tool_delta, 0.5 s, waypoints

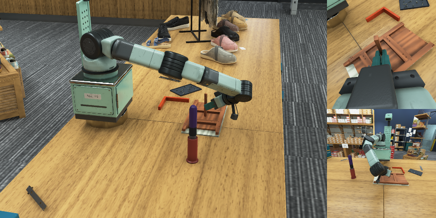R 195 824 1775, -59 57 57, 70 0 72, 7. Camera 901, -1 43 90, 100 1 0

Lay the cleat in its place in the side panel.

R539534497510460491493
